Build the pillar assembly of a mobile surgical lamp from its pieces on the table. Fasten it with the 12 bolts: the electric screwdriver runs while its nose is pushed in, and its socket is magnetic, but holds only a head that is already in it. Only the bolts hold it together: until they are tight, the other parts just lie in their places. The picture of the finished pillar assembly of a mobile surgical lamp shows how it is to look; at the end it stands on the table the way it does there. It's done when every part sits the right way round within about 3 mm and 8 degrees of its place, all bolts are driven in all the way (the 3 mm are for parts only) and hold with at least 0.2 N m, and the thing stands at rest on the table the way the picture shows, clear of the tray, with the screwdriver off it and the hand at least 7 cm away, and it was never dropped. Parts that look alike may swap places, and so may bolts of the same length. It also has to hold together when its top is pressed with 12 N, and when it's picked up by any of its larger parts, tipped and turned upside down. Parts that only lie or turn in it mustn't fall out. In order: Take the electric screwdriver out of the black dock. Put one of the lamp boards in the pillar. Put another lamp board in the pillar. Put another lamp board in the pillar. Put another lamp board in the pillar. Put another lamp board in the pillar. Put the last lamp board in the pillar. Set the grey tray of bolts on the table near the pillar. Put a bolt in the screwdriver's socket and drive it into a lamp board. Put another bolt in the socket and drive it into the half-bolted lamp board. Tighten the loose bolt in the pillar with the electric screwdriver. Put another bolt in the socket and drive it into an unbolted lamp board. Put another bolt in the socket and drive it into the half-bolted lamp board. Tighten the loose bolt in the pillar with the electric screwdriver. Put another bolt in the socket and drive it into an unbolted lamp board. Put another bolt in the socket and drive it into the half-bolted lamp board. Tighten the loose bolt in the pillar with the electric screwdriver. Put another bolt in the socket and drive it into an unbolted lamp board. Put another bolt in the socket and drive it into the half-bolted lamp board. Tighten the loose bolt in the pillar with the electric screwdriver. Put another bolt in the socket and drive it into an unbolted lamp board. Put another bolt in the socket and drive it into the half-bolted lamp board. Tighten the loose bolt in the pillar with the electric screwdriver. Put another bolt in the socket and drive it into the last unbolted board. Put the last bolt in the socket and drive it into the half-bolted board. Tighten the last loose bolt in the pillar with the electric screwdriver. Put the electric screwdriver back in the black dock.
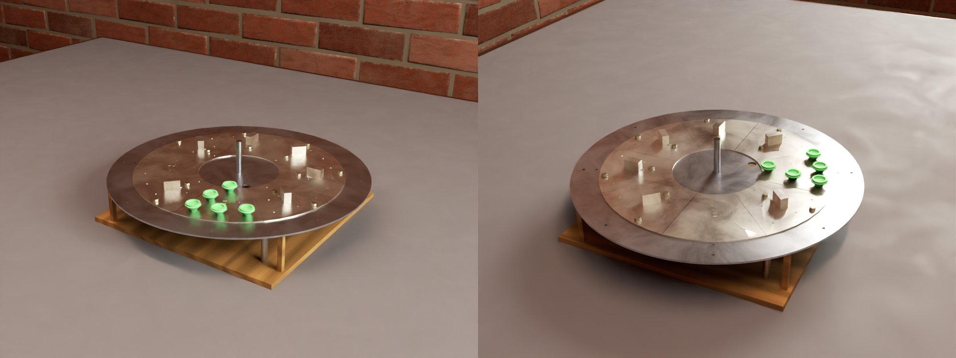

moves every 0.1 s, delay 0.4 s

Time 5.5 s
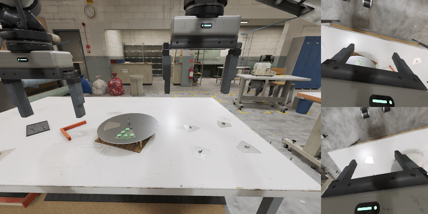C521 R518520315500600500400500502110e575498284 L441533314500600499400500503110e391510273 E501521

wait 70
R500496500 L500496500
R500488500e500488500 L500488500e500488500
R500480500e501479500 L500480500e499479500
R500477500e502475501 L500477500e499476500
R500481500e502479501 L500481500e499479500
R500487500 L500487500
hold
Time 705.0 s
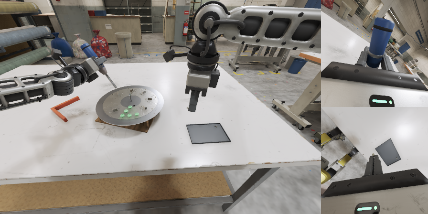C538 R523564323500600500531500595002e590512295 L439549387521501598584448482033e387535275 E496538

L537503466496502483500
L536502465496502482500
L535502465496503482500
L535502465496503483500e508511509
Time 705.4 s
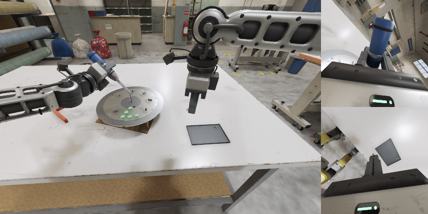C538 R523564323500600500531500595002e590513295 L454550373525502597567427485033e386538273 E496538

Re500501498 L535502468496502484500
L535502471496502485500
R500499500 L532500475497502487500
L529504480497501491500
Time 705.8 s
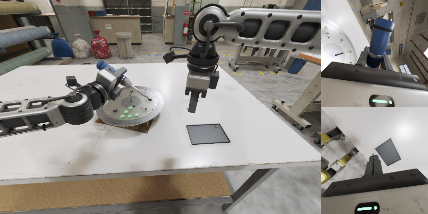C538 R523563323500600500531500595002e590513295 L469551358528502596545412488033e388542276 E496538

L524504487499501495500
L520503492
L514503496
L509502498
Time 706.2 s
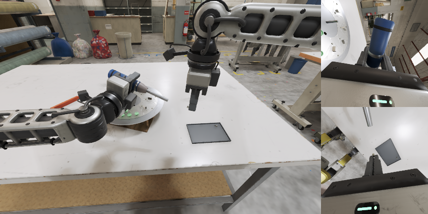C538 R524562323500600500531500595002e590511295 L482550346531501595526404493033e396546282 E496538

L505501499
L502500499
hold
hold
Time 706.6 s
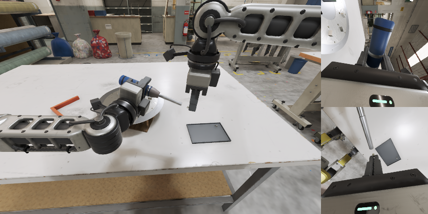C538 R524562323500600500531500595002e590511295 L490552343531500595523403493033e401549286 E496538

hold
hold
hold
hold
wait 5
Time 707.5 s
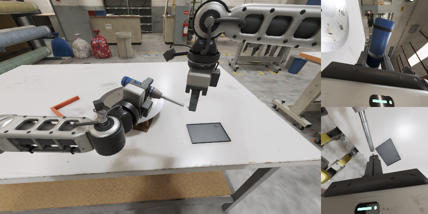C538 R524562323500600500531500595002e590511295 L491552342531500595523403493033e402549286 E496538

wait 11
R498499501
R496499502
R495498502
R495498502
R496498501
R497499501
R497499501
R496499502
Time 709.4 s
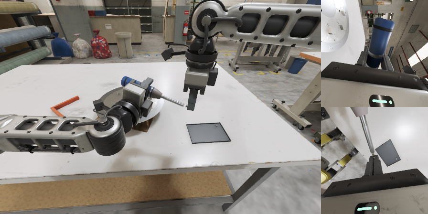C538 R522561323500600500531500595002e588511295 L491552342531500595523403493033e402549286 E496538

R496499502
R496498502
R495498501
R495498501
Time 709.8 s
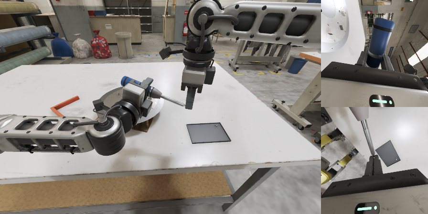C538 R521561324500600500531500595002e587511296 L490552343531500595523403493033e401549286 E496538

R495498501
R496498501501501502500
hold
R498498501
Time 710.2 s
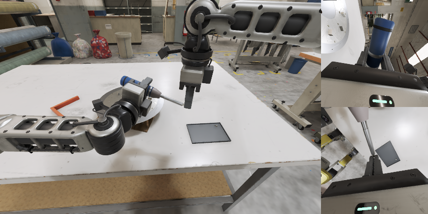C538 R520561324501600499531500595002e586510297 L490552343531500595523403493033e401549286 E496538

R499499499
R502501499
R502501498
hold
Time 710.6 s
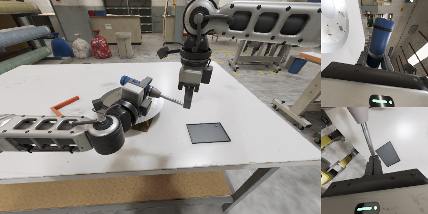C538 R520561324500600500532500595002e586510297 L490552343531500595523403493033e401549286 E496538

R501500499
hold
hold
hold
